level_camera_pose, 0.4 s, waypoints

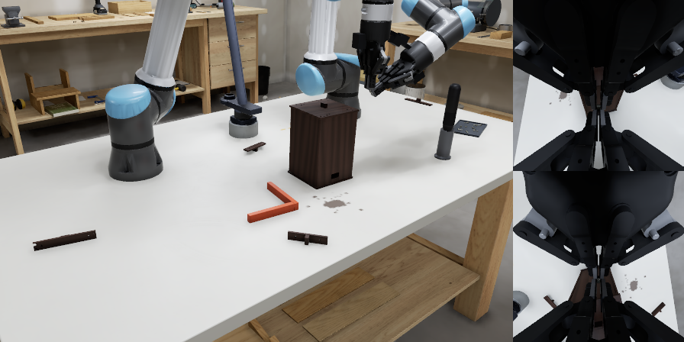R 298 285 1195, 0 100 0, 30 0 -95, 5. L 326 310 1204, -78 58 -24, -29 0 96, 2. Camera 544, 0 42 91, 100 0 0
R575571549500600500530500405005 L582577551422558476471500596002

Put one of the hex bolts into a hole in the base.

R575572549500600500530500405007 L582577551422558476471500596017
